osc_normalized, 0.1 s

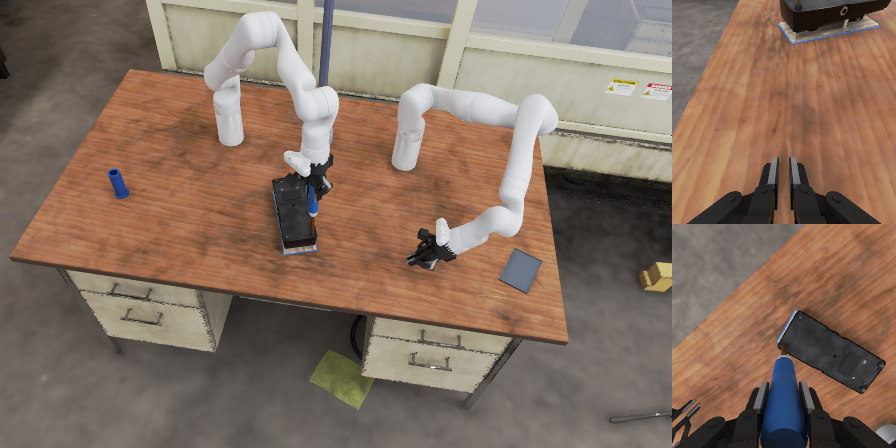R 509 57 1037, 0 0 -100, -65 -76 0, 30. L 538 382 821, 0 -65 -76, -100 0 0, 10. Camera 1488 197 2151, -62 -4 -79, -14 99 5

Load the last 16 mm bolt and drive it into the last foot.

[0.000, 0.000, 0.000, 0.000, 0.000, 0.000, 1.00, 0.000, 0.000, 0.000, 0.000, 0.000, 0.000, 0.77]
